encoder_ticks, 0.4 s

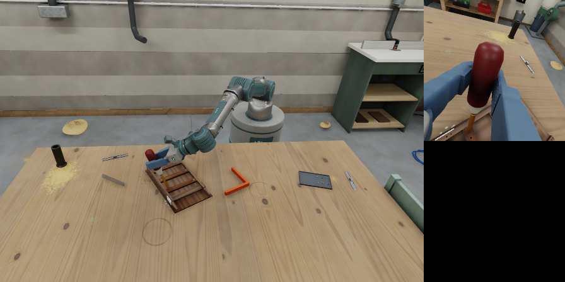R joints 32 63 43 -65 65 -84, 619 -615 933, -19 -85 -50, -97 22 0, 32. Torso joints 55. Base. Camera 1542 -480 1654, -82 10 -56, 10 99 3
2417,2765,2543,1312,2791,1092,32,55,0,0,2048

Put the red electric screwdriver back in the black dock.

2427,2768,2508,1355,2792,1047,22,55,0,0,2048
